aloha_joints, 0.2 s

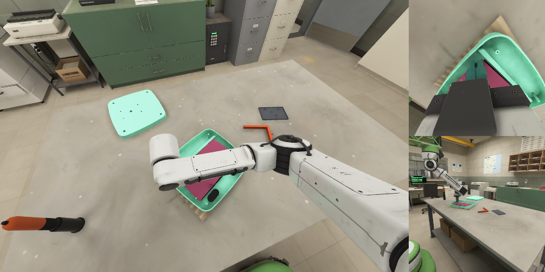R joints 30 50 -101 114 50 -97 2, 710 214 804, 0 1 -100, 99 -13 -1, 5. Torso joints 451. Base. Head -20 56. Camera 509 171 1360, 52 -19 -83, -34 -94 0
[0.525, 0.874, -1.759, 1.991, 0.867, -1.696, 0.042, 0.05, 0.451, 0.000, 0.000, 0.000, -0.347, 0.979]

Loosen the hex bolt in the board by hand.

[0.524, 0.879, -1.763, 1.990, 0.871, -1.691, 0.019, 0.05, 0.451, 0.000, 0.000, 0.000, -0.346, 0.979]
